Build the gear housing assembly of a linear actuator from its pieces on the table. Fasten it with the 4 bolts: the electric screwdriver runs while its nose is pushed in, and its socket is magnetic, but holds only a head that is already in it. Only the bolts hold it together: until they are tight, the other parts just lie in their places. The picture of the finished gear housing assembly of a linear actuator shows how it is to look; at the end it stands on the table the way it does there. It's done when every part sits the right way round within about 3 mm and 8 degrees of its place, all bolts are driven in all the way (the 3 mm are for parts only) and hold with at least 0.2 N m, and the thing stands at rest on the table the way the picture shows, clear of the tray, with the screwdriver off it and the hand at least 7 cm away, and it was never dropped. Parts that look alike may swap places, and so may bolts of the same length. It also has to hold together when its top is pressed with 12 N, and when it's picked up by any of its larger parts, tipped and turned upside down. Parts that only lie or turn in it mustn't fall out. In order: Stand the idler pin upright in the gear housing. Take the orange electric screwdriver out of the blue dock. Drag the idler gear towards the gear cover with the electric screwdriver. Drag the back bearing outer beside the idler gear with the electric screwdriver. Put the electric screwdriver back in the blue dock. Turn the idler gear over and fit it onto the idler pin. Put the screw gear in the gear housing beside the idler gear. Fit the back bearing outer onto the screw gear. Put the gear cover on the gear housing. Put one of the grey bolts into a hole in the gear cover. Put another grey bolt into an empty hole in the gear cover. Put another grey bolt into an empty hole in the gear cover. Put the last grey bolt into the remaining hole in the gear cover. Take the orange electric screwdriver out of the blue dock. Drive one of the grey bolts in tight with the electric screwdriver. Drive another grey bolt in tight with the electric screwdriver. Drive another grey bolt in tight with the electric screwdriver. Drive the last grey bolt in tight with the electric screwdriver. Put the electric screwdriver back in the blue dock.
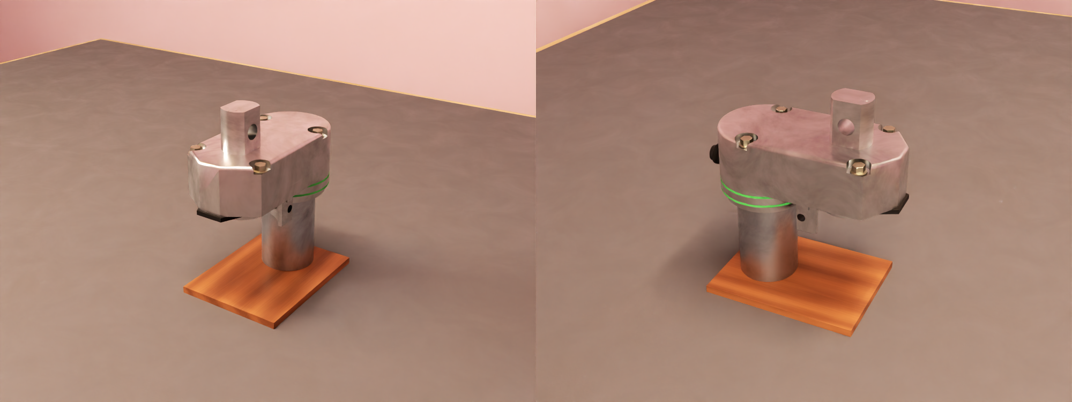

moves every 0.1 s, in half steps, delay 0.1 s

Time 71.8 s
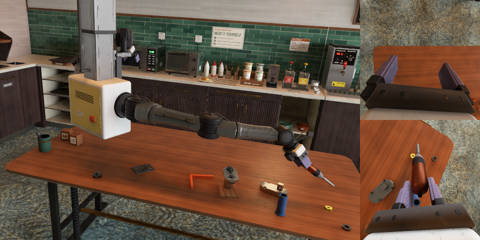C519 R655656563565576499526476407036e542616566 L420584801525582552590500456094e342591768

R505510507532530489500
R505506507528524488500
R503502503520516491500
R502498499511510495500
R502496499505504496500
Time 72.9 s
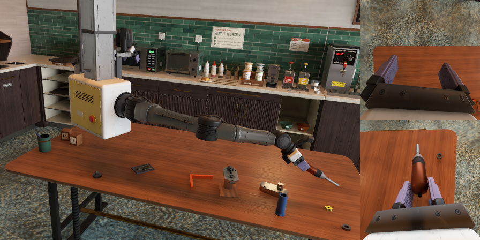C519 R656659565572569501500502400036e541617563 L420585801525582552590500456094e342591768

R500532500 L500536500e502538499
R500546500e501546502 L502550499e502550499
R502552499e502550504 L502554499e502556499
R502554499e501556502 L502558499e500560500
R502554499e500558500 L500556500e501558497
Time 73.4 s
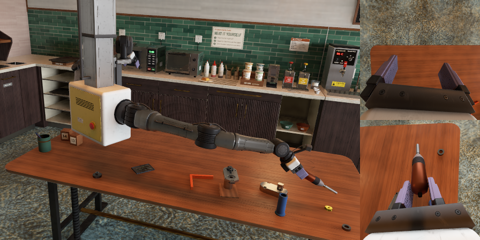C519 R656670565572569501500502400036e541627563 L420596801525582552590500456094e342600768

R501546497e500548500 L500546500e501548497
R502532499e500534500 L500536500e501536497
R502512499 L502518499
hold
R502498499
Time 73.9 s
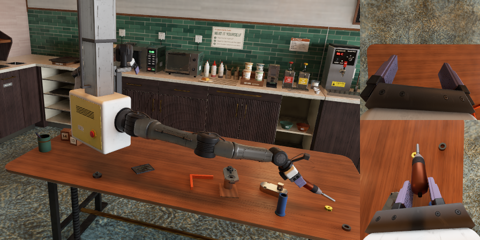C519 R656679565572569501500502400036e541637563 L420605801525582552590500456094e342611768

hold
hold
hold
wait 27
R502504504499502498500
R500516511499508498500
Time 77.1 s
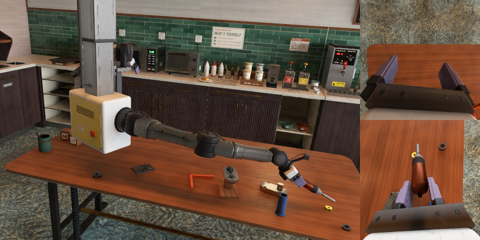C519 R656680565572569501500502400036e541637563 L420605801525582552590500456094e342611768

R501530517499512498500
R502540519498514496500
R502538514498512496500
R501530506
R502518499
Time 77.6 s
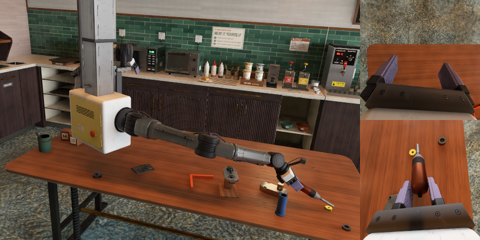C519 R656688569573568493490500400036e542639566 L420605801525582552590500456094e342611768

hold
R502498499500502500500
hold
hold
hold
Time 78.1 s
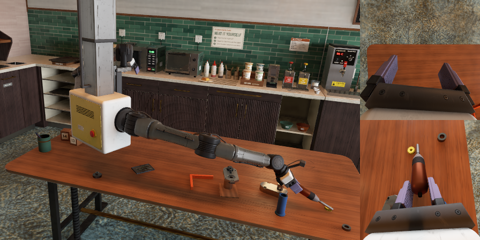C519 R655691569572569492489500401036e542640567 L420605801525582552590500456094e342611768

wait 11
R502506499
R503516501500500496500
R503520503500498496500
R504516505499494498500
R503508507499492498500
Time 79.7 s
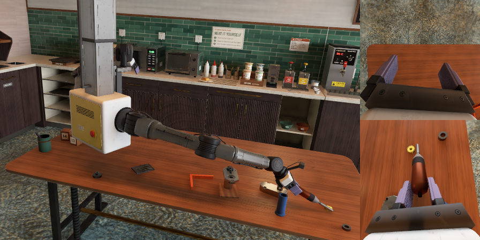C519 R656694570573568493489501401036e542642568 L420605801525582552590500456094e342611768

R505502511500492496500
R504500509500490496500
R505500511498488496500
R504498509499488498500
R504498509499488498500
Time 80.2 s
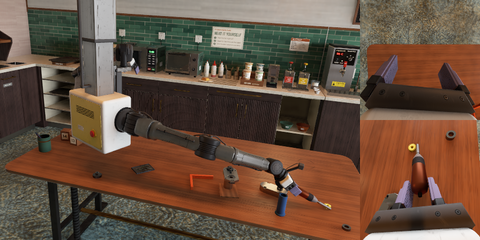C519 R656695572574567499498501400036e543643568 L420605801525582552590500456094e342611768

R505498507499486498500
R505498507499486498500
R505496507502486499500
R507494506500486500500
R507496506500486500500
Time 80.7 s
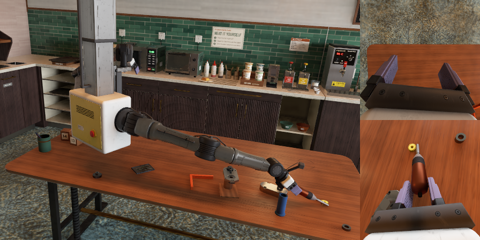C519 R657695574573567508511501401036e543644569 L420605801525582552590500456094e342611768

R505496507499488498500
hold
R503496501501498497500
hold
hold
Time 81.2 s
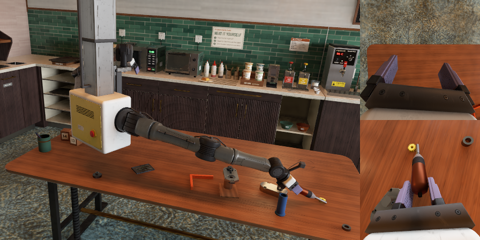C519 R657695576572568514519501402036e544646572 L420605801525582552590500456094e342611768

hold
hold
hold
hold
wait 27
R503496501500498500500
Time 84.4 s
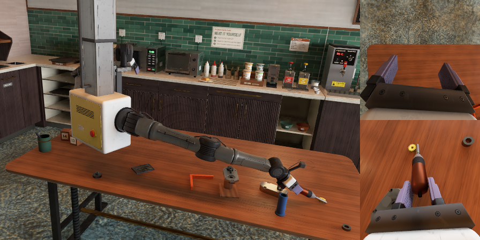C519 R657695576572568515519501402036e544646572 L420605801525582552590500456094e342611768

R505496502500492500500
R507498506501488497500
R505500507501488497500
R500500511499488498500
R498498512499488498500
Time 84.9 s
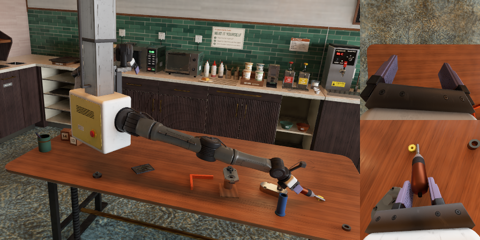C519 R658695577570568521527501404036e545648576 L420605801525582552590500456094e342611768

R498496512500490500500
R499496513502490499500
R498496516501490497500
R498498516499492498500
R497498512499492498500
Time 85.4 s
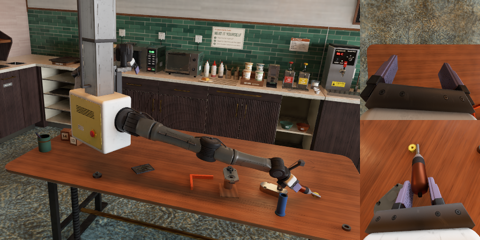C519 R657695581568568527536501407036e545648576 L420605801525582552590500456094e342611768

R498498512502492499500
R499498509502494499500
R502498506501496497500
hold
hold
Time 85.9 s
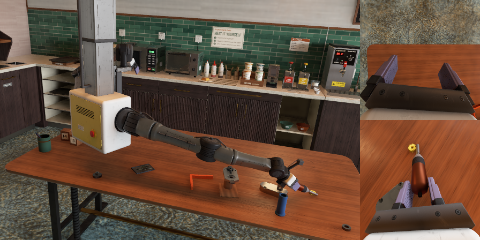C519 R656695583567568531541501409036e545648576 L420605801525582552590500456094e342611768

hold
hold
hold
hold
hold
hold
hold
hold
hold
R502496499
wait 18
R502498504502498499500
R501498508502494499500
R501496513499492498500
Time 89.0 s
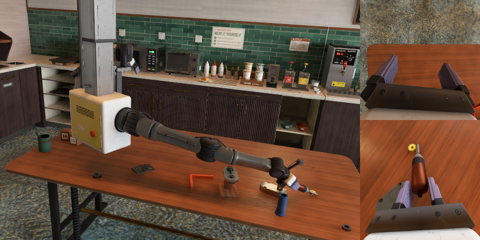C519 R656695583566568531542501409036e545648577 L420605801525582552590500456094e342611768

R500496515499490498500
R499496513501490497500
R497498512501490497500
R497498512499490498500
R496498510500490500500
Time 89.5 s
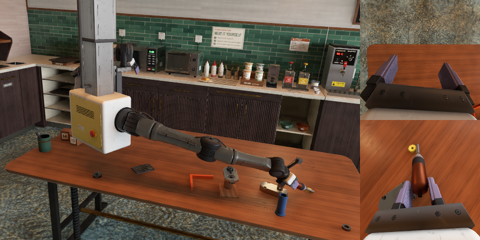C519 R655695587564568537549501413036e545649578 L420605801525582552590500456094e342611768

R497496512502490499500
R497496514502490499500
R495496513500490500500
R497496512500492500500
R499496507
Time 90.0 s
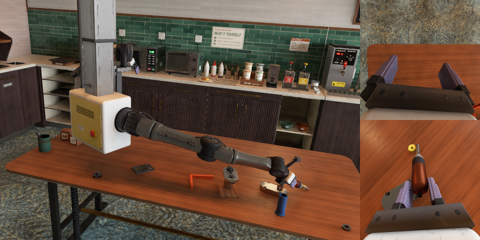C519 R654695591559569542557501418036e546649579 L420605801525582552590500456094e342611768

R501498506501498497500
R501498502501498497500
hold
hold
hold
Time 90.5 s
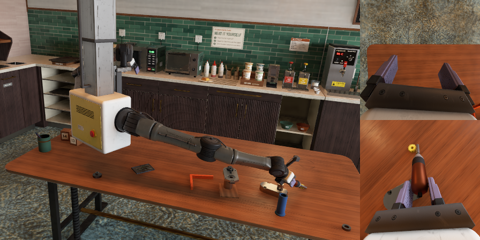C519 R653695592558569544560501420036e546649579 L420605801525582552590500456094e342611768

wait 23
R501496502
R501496506500496500500
R498494510500492500500
R496492517500490500500
R494492516498490501500
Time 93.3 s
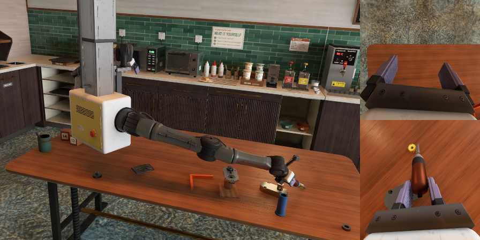C519 R653694593556569545562501421036e546648580 L420605801525582552590500456094e342611768

R493492514499490503500
R493492514499492503500
R494490516499492503500
R492490517498492501500
R492490517498492501500
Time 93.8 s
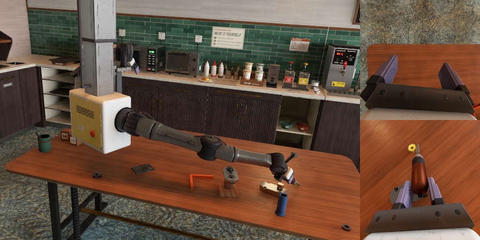C519 R650693597550572548568501427036e546647579 L420605801525582552590500456094e342611768

R490494513500492500500
R492494512500494500500
R495496509500496500500
R498496505
R501496502
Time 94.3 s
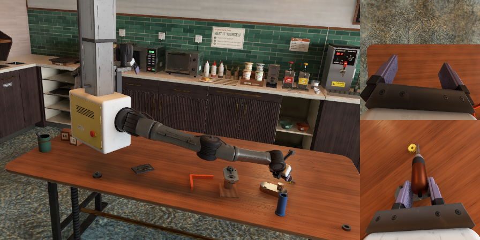C519 R648692600546574549572501431036e545646576 L420605801525582552590500456094e342611768

hold
hold
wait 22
R500496504502498499500
R498494512500494500500
R495492515500492500500
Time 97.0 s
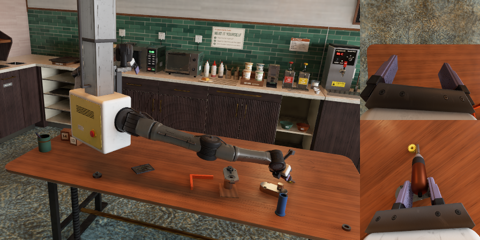C519 R648692601546574550573501431036e545646576 L420605801525582552590500456094e342611768

R493494514500490500500
R489496509500490500500
R488496507500490500500
R488496507500490500500
R489498511500490500500
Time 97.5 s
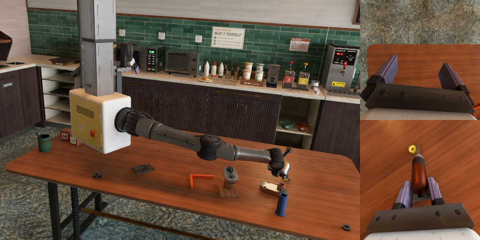C519 R645691604541575553578501438036e545645575 L420605801525582552590500456094e342611768

R488498514500490500500
R489496511502490499500
R491496508502490499500
R492496508502492499500
R496498506502494499500
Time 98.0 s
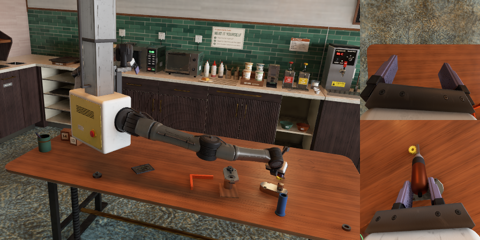C519 R642691607536575556584501445036e544645573 L420605801525582552590500456094e342611768

hold
hold
hold
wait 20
R500496500
R496496500502496499500
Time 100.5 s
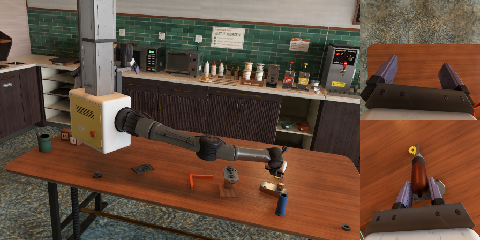C519 R641691607534575557585501447036e544645573 L420605801525582552590500456094e342611768

R490498498502492499500
R486498497500490500500
R487498499500488500500
R488498503500488500500
R489498505502488499500
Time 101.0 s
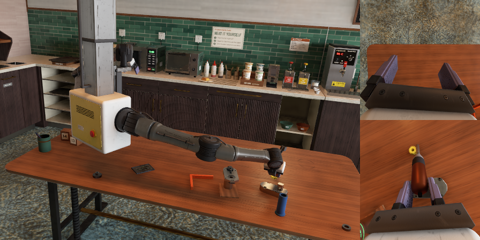C519 R638691607529575559589501454036e544645571 L420605801525582552590500456094e342611768

R490496507502488499500
R489496505502488499500
R488498507502488499500
R488498507502488499500
R488498507502490499500
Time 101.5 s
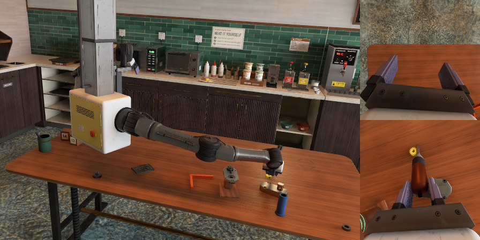C519 R635691609523575562593501464036e543645571 L420605801525582552590500456094e342611768

R488498507500490500500
R487498505500490500500
R489498505500492500500
hold
R498498501
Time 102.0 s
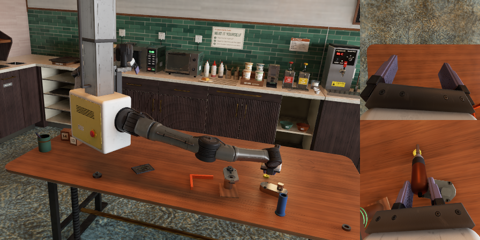C519 R632691611518575564596501472036e543645569 L420605801525582552590500456094e342611768

hold
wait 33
R502492499
R506478498
R515460494502504499500
R523448488501512497500
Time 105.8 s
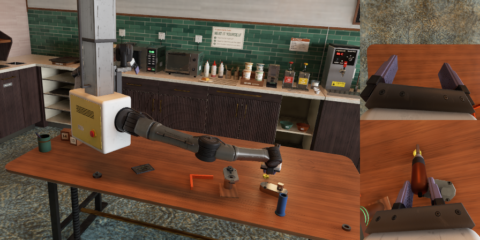C519 R632689610518575563596501472036e543644570 L420605801525582552590500456094e342611768

R534446477500522496500
R548454460499534494500
R556466448501542493500
R556478443502542490500
R553484441502542490500
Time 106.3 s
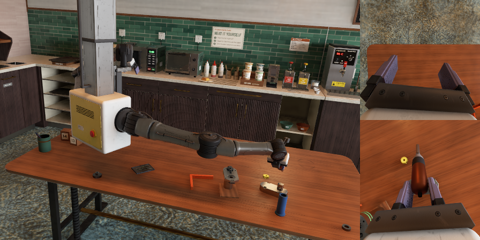C519 R642678603535575556586497450036e544640571 L420605801525582552590500456094e342611768

R549486440504544490500
R544484440505544487500
R540480440505542487500
R536478437507542486500
R534476438508542483500
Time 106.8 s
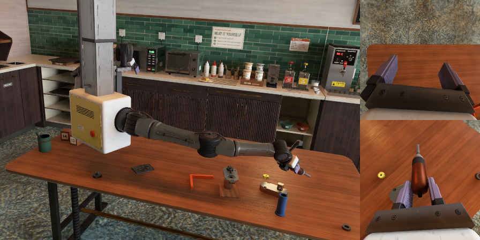C519 R654674587560569539560492420036e544639571 L420605801525582552590500456094e342611768

R529474435510540483500
R525472435512538482500
R523468432511538480500
R520464429511538480500
R516464430513536479500
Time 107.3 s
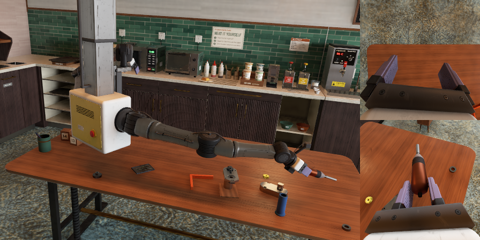C519 R662667570580557518526494404036e543638567 L420605801525582552590500456094e342611768

R513466434511530480500
R511470445508522483500
R508478462506516489500
R507486480503510492500
R502492490
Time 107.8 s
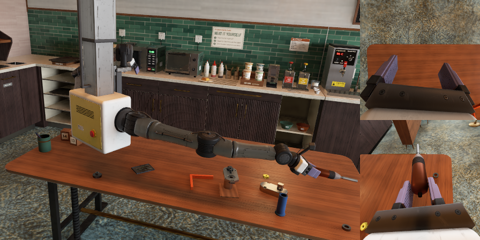C519 R665660555590544501501501400036e542637566 L420605801525582552590500456094e342611768

hold
hold
hold
R502498499498500496500
B497499501
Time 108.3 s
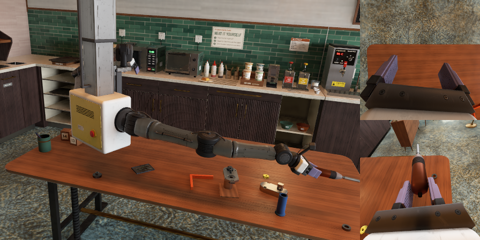C519 R665659554590543499499501400036e542637566 L420605801525582552590500456094e342611768

R502498499 B488495503
B475488505
B462482508
B451478510
B446476512
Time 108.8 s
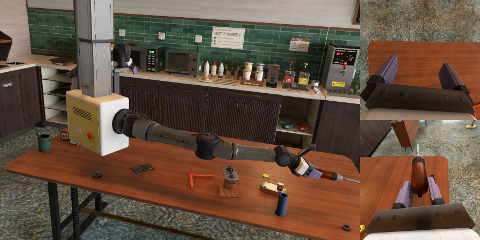C519 R664659549591542501500501400036e540637558 L415605792524582552591500458094e337611758

B445476512
B449478511
B456482509
B468487507
B482493504
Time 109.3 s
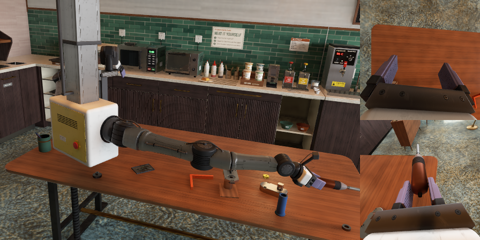C519 R658659529591542504504500400036e535637535 L400606763522582553592500461094e324611726

hold
hold
hold
hold
hold
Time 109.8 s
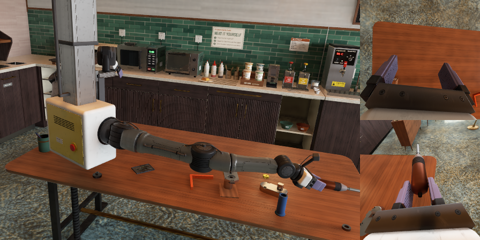C519 R658659528590542505505501400036e534637531 L398605759522582553593500462094e322611721

hold
hold
hold
hold
hold
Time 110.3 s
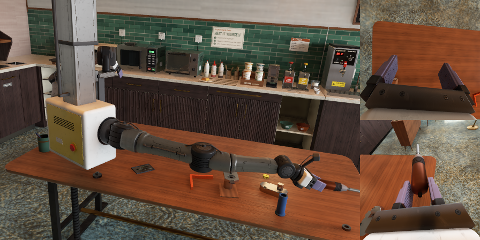C519 R658659527590542505505501400036e534637531 L398605759522582553593500462094e322611721

R500498500
hold
R502506499 L500508500
R502518499e502522506 L500522500e500522500
R502532499e502538504 L502536499e502538499
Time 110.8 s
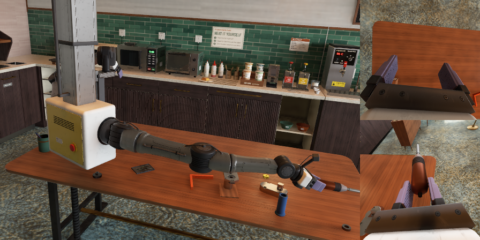C519 R657660527590542505505501400036e534637530 L398606759522582553592500462094e321611721

R502544499e501550502 L502546499e504548498
R502550499e500556500 L500554500e502556499
R502558499e500562500 L500562500e502564499
R502564499e499568498 L500568500e501568497
R502566499e501570497 L502568499e502570495
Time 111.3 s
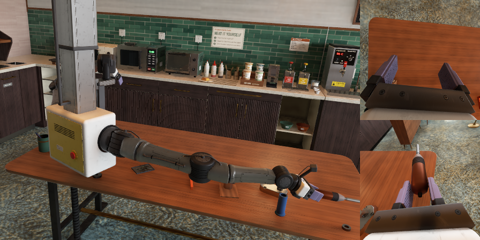C519 R658673527590542505505501400036e534650531 L398619759521582553593500462094e321625722

R502566499e501568497 L502568499e504568494
R502560499e500564496 L503562501e503564492
R504550498e501558493 L501554502e502556490
R504540498e501546493 L500544500e504546490
R504530498e501534493 L502534499e504536490
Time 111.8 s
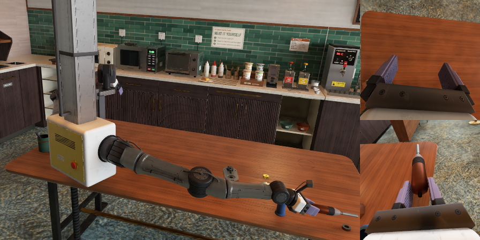C519 R657690527591542505505501400036e534667532 L398636759522582553592500462094e321641723

R504514498e501520493 L502518499e504520490
hold
hold
hold
hold
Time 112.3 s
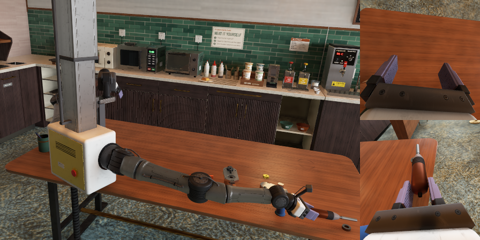C519 R657694527590542505505501400036e534672531 L398640759522582553593500462094e322646722

hold
hold
hold
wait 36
R502504499
R502516499
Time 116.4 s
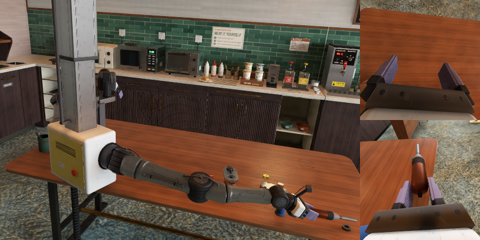C519 R657694527590542505505501400036e534672531 L398640759522582553593500462094e321646722

R504530498
R504540498
R502540499500500496500
R502530499
R503518497
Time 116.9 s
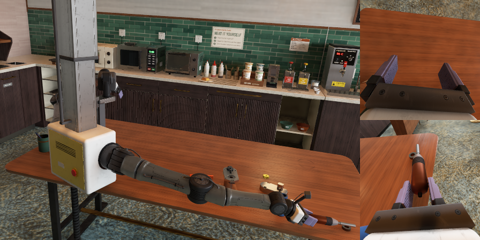C519 R658703527591542505505501400036e534676534 L398640759522582553593500462094e321646722

R504506498
hold
hold
hold
hold
hold
